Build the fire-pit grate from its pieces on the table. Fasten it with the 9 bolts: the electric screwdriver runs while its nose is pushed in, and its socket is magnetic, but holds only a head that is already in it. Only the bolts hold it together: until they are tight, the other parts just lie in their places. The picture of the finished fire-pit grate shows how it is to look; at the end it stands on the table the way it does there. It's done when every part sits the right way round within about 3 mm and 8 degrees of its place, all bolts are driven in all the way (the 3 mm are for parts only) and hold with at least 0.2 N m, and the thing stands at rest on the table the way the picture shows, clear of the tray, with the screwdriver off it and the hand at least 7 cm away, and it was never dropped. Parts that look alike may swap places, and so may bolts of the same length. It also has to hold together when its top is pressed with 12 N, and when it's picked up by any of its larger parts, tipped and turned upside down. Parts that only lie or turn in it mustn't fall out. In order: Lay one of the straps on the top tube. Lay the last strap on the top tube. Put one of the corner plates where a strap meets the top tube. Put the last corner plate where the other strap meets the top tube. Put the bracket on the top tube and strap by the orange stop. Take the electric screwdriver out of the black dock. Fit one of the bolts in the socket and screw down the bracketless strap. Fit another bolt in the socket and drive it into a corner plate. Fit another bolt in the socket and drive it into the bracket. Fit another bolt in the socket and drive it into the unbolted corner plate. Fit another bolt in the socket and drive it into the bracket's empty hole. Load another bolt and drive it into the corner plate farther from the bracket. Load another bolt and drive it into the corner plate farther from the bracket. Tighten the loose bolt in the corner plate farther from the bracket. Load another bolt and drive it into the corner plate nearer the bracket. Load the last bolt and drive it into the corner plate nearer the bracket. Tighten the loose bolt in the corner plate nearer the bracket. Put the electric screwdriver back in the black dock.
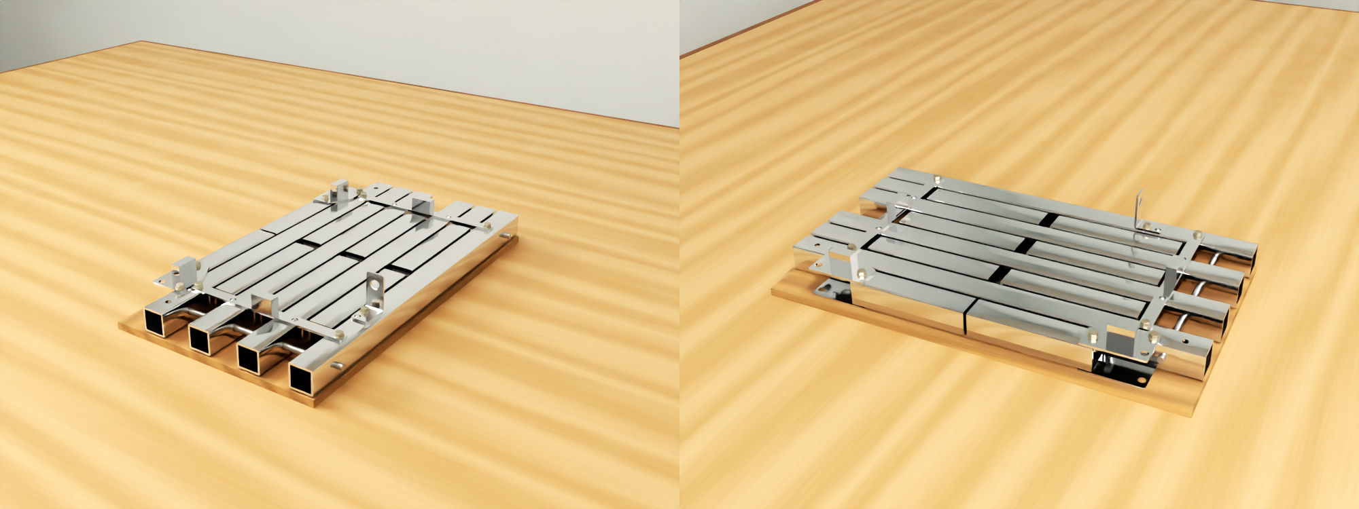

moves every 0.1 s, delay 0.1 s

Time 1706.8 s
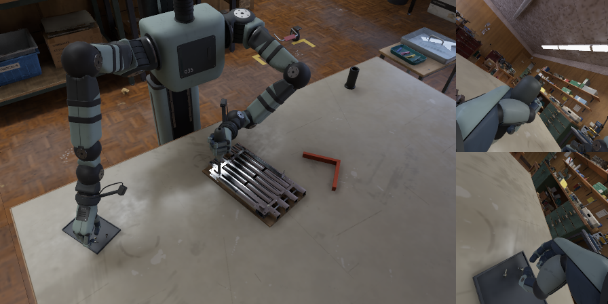C545 R410732387500600500480500402004t515527590i515552592m505536562r491534555e417621443 L489693441416488446445510583000t531445585i516472562m505473561r493476557e564674509

L499500502
L498500501
L499500500
L500500500m499490485
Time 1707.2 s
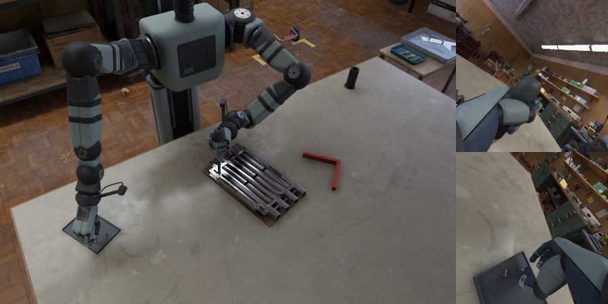C545 R410732387500600500480500402004t515527590i515552592m505536562r491534555e417621443 L488693441416489446445510583000t531446586i516472562m505473561r493476557e564674509

L501500500
L502500500
L503500501t498493495
hold
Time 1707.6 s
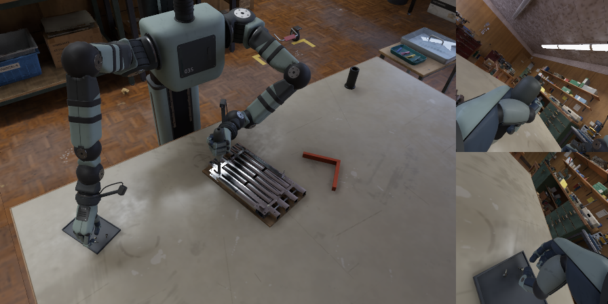C545 R410732387500600500480500402004t515527590i515552592m505536562r491534555e417621443 L488693441416489446445510583000t531446586i516472562m504473561r493476557e564674509

L502500502
L502500503
L501500503m500491485
L500501502r498488488
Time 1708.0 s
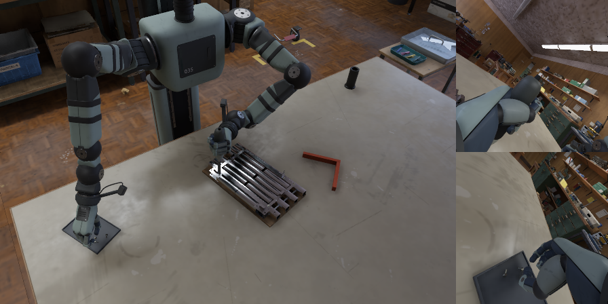C545 R410732387500600500480500402004t515527590i515552592m505536562r491534555e417621443 L489693441416489446445510583000t531445586i516472562m504473561r493476557e564674509

L500501501
hold
L501501501
Lt497494496m501490485
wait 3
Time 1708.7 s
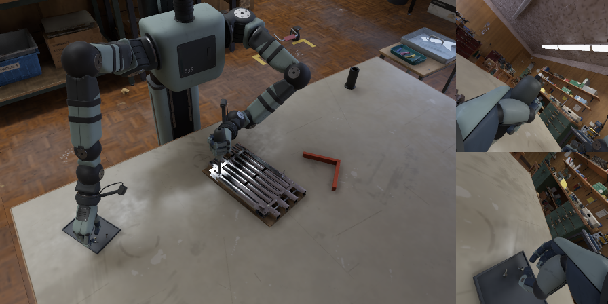C545 R410732387500600500480500402004t515527590i515552592m505536562r491534555e417621443 L489694441416489446445510583000t531445585i516472562m505473561r493476557e564674509

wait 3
Lr499488489
hold
Lm500491485
L501497502
L501493502
L501491501
L500490501t498495497m500490485
hold
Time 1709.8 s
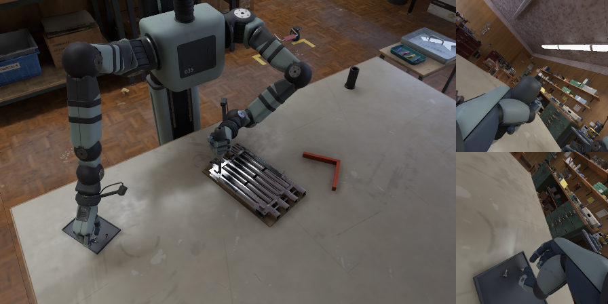C545 R410732387500600500480500402004t515527590i515552592m505536562r491534555e417621443 L489691441416489446445510583000t531445585i516472562m505473561r493476557e565673509

L500497502
L500498501r499488488
hold
hold
hold
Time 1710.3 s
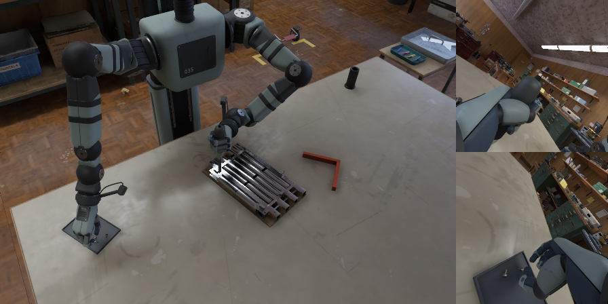C545 R410732387500600500480500402004t515527590i515552592m505536562r491534555e417621443 L489691441416488446445510583000t531445585i516472562m505473561r493476557e564672509

Li501491482
hold
hold
hold
Lr499488489
Lt497494497
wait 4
Li502492482
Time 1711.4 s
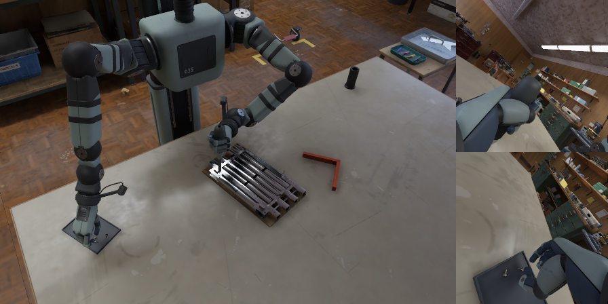C545 R410732387500600500480500402004t515527590i515552592m505536562r491534555e417621443 L489691441416488446445510583000t530445586i516472562m505473561r493476557e564672509

hold
hold
hold
hold
hold
Lt498494496
hold
hold
hold
Li502492482
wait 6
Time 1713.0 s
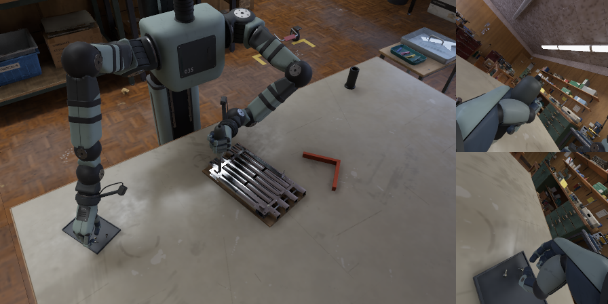C545 R410732387500600500480500402004t515527590i515552592m505536562r491534555e417621443 L489691441416488446445510583000t530445585i516472562m505473561r493476557e564672509

hold
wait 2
Lm499490485
hold
Lt498493496
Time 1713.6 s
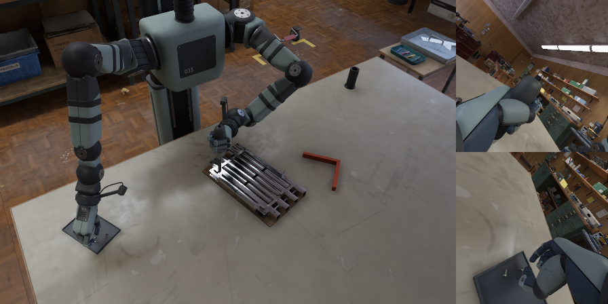C545 R410732387500600500480500402004t515527590i515552592m505536562r491534555e417621443 L489691441416488446445510583000t531445586i516472562m504473561r493476557e564672509

hold
Li503492482
Lm500490485
hold
Lt498493496
Lm501490485
hold
hold
Li502492482
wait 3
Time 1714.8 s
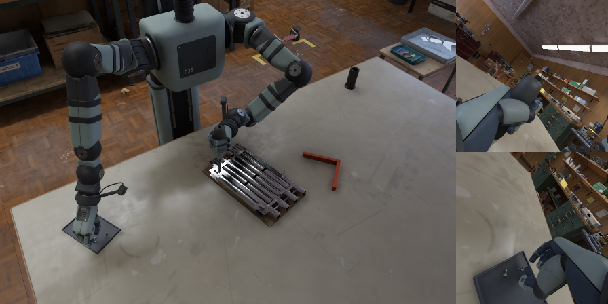C545 R410732387500600500480500402004t515527590i515552592m505536562r491534555e417621443 L489691441416488446445510583000t531445585i516472562m505473561r493476557e564672509

Lt498493495
hold
Li501491482
hold
hold
Lt497494496
Lm500490485
hold
hold
hold
Lt497494497
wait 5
Li502492482
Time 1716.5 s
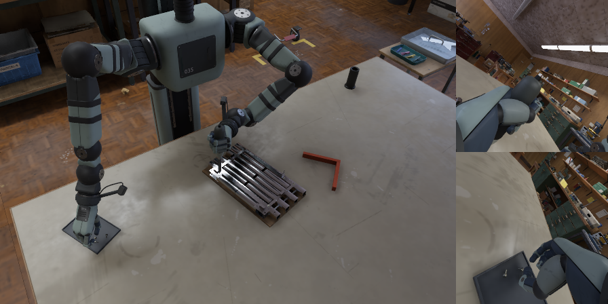C545 R410732387500600500480500402004t515527590i515552592m505536562r491534555e417621443 L489691441416488446445510583000t530445586i516472562m505473561r493476557e564672509

Lm499490485
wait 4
Lm500490485
hold
hold
Lm501490485
hold
Lt498494497
hold
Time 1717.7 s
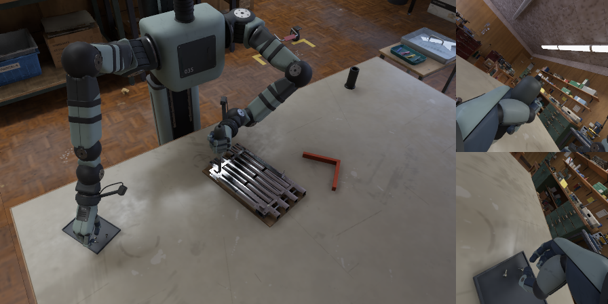C545 R410732387500600500480500402004t515527590i515552592m505536562r491534555e417621443 L489691441416488446445510583000t531445586i516472562m505473561r493476557e564672509

hold
Lt498494496
hold
Li503492482
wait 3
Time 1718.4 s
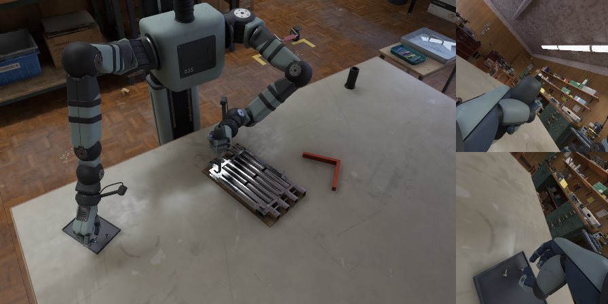C545 R410732387500600500480500402004t515527590i515552592m505536562r491534555e417621443 L489691441416488446445510583000t531445586i517472562m505473561r493476557e564672509

hold
Lr498488489
Li502492482
hold
hold
Lm500490485r499488489
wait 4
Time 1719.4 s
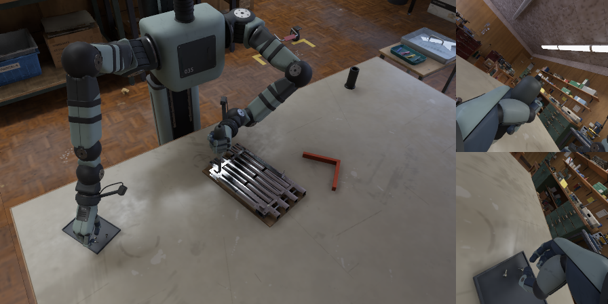C545 R410732387500600500480500402004t515527590i515552592m505536562r491534555e417621443 L489691441416488446445510583000t531445586i516472562m505473561r492476557e564672509

Li501491482
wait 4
Lm499490485
hold
Lr499488489
hold
hold
Lm500491485
Li502492482
Lm501490485
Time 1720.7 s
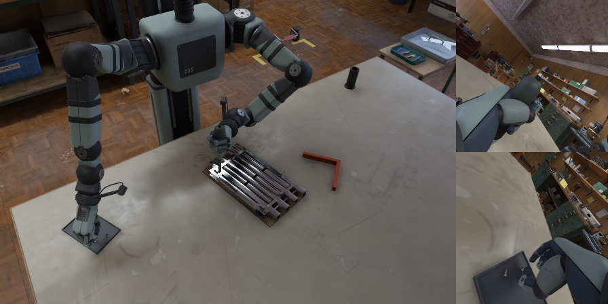C545 R410732387500600500480500402004t515527590i515552592m505536562r491534555e417621443 L489691441416488446445510583000t531445586i516472562m504473561r493476557e564672509

hold
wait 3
L500499502
L499502502
L498506502
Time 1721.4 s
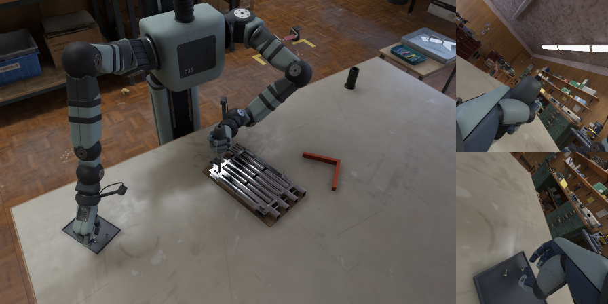C545 R410732387500600500480500402004t515527590i515552592m505536562r491534555e417621443 L489691441416488446445510583000t531445586i516472562m505473561r493476557e564673509

L499506502
L500503501t497494496
L500501501
L500501502
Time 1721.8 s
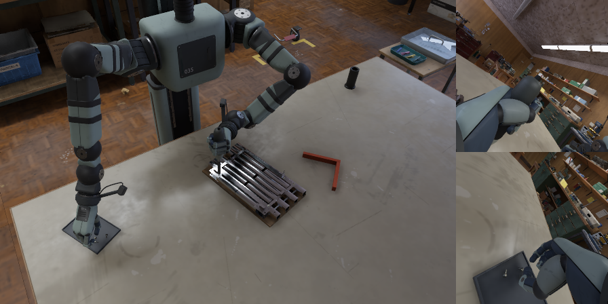C545 R410732387500600500480500402004t515527590i515552592m505536562r491534555e417621443 L488693441416488446445510583000t530445585i516472562m505473561r493476557e563674509

hold
L500500501t498494496
L500500501
hold
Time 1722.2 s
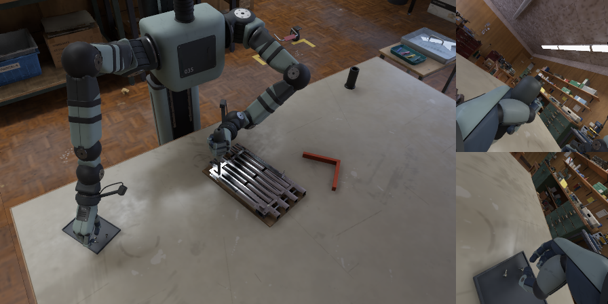C545 R410732387500600500480500402004t515527590i515552592m505536562r491534555e417621443 L488694441416488446445510583000t531445585i516472562m505473561r493476557e563675509

L501500502
hold
hold
hold
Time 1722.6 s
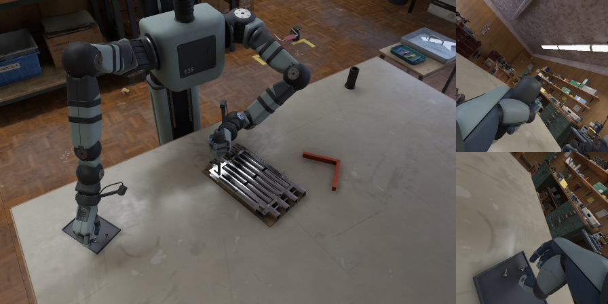C545 R410732387500600500480500402004t515527590i515552592m505536562r491534555e417621443 L488694441416488446445510583000t531445585i517472562m505473561r493476557e563675509

Lt498495497i503492482
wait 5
Li502492482r500488489
hold
hold
hold
hold
Lm499490485r499488488
hold
Li501491482r498488489
hold
hold
hold
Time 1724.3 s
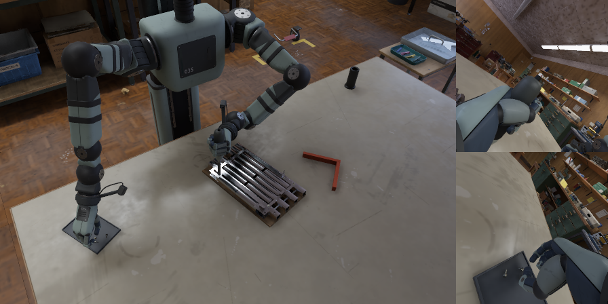C545 R410732387500600500480500402004t515527590i515552592m505536562r491534555e417621443 L488694441416488446445510583000t531445585i516472562m505473561r493476557e563675509

Lm500490485
hold
hold
Lm501490485
hold
hold
hold
Li502492482
hold
hold
Lt497494497
hold
hold
hold
hold
Lr499488488
Lt498494496
hold
hold
hold
hold
hold
Lr499488489
hold
Lm500490485
hold
hold
hold
hold
hold
hold
hold
hold
Lt498493496
hold
hold
hold
Li503492482
hold
hold
hold
hold
hold
Li502491482
hold
hold
hold
Lt497494496
hold
hold
Lm499490485
Li501491482
hold
hold
hold
Lm500490485
hold
Lm501490485
hold
hold
Li502492482
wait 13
Li503492482
hold
hold
hold
hold
hold
hold
Li502491482
hold
hold
hold
hold
Lm500490485
hold
hold
hold
hold
Lr498488489
Li501491482
hold
hold
Lt498494497r499488489
hold
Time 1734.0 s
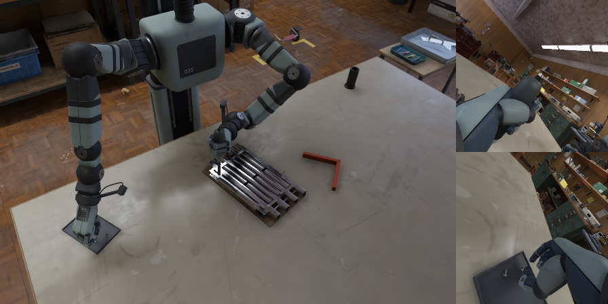C545 R410732387500600500480500402004t515527590i515552592m505536562r491534555e417621443 L488694441416488446445510583000t530445584i516472562m505473561r493476557e563675509

hold
hold
hold
Li502492482
hold
hold
Lr499488489
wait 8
Lt497494495
hold
hold
Li503492482r500488489
Lt498494497
hold
Lr499488489
Lt498494497
L500500501
L500501502i502491482
L500502502
L500503502
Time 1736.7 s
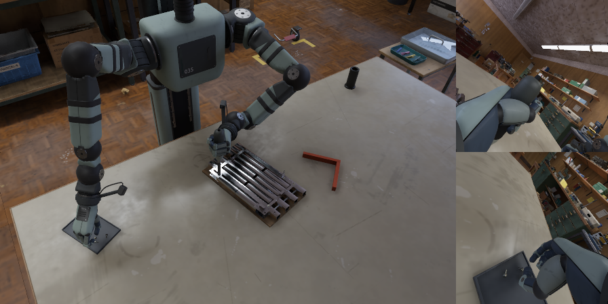C545 R410732387500600500480500402004t515527590i515552592m505536562r491534555e417621443 L488694441416488446445510583000t531445586i517472562m505473561r493476557e563675509

Lr498488489
L500504501
hold
hold
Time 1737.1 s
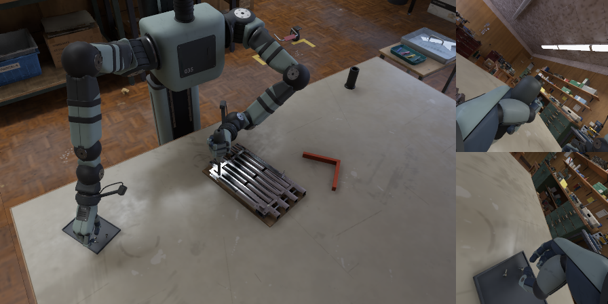C545 R410732387500600500480500402004t515527590i515552592m505536562r491534555e417621443 L488695441416489446445510583000t531445586i517472562m505473561r493476557e563676509

L501503502
Li501491482
hold
L500502502
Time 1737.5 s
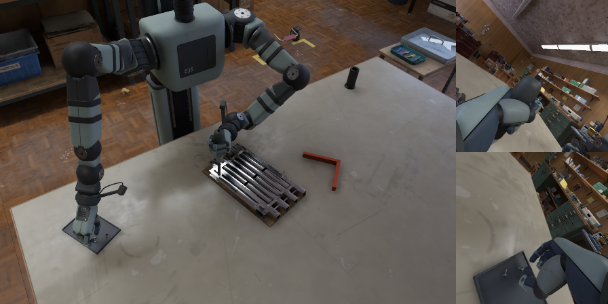C545 R410732387500600500480500402004t515527590i515552592m505536562r491534555e417621443 L488695441416489446445510583000t531445586i516472562m505473561r493476557e563676509

hold
L500503501m499491485
hold
hold
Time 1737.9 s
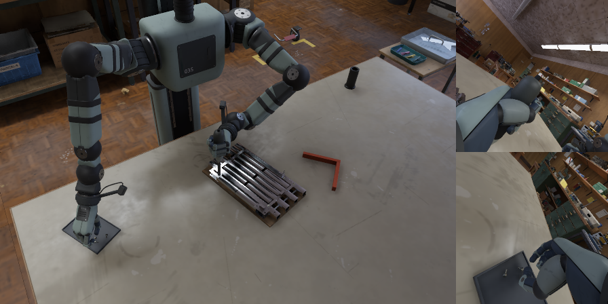C545 R410732387500600500480500402004t515527590i515552592m505536562r491534555e417621443 L488695441416489446445510583000t531445586i516472562m504473561r493476557e563676509

L501502501
hold
hold
Lm500490485
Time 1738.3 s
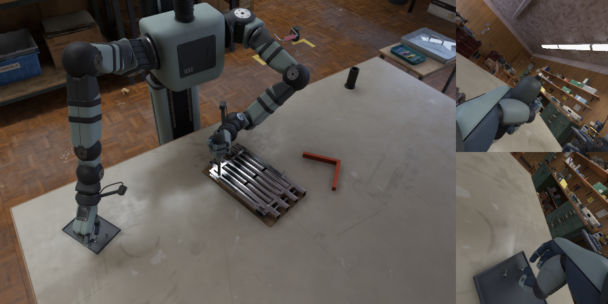C545 R410732387500600500480500402004t515527590i515552592m505536562r491534555e417621443 L488695441416489446445510583000t531445586i516472562m504473561r493476557e563676509

L501501502
Lr499488488
hold
Lm501490485
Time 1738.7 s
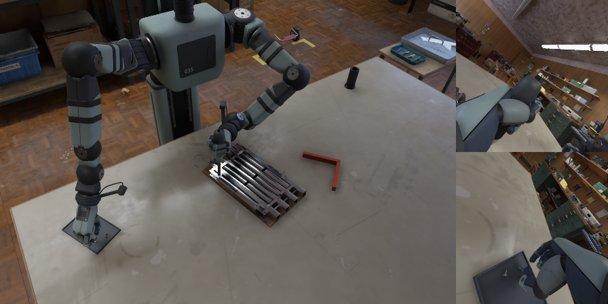C545 R410732387500600500480500402004t515527590i515552592m505536562r491534555e417621443 L488695441416489446445510583000t531445586i516472562m505473561r493476557e563676509

Li502492482
Lt497493496
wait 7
L501501502m500490485
L500499502
L500498502
L500497502
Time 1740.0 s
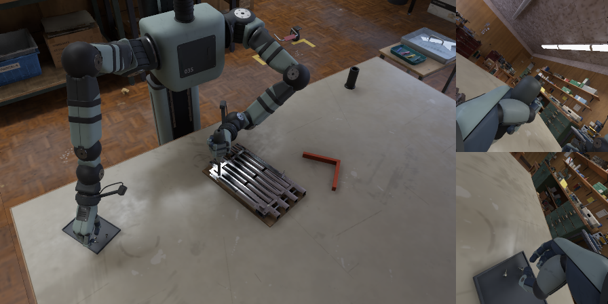C545 R410732387500600500480500402004t515527590i515552592m505536562r491534555e417621443 L488695441416489446445510583000t531445586i516472562m505473561r493476557e563675509

L501496502
hold
L500495502e502500502
L500495502
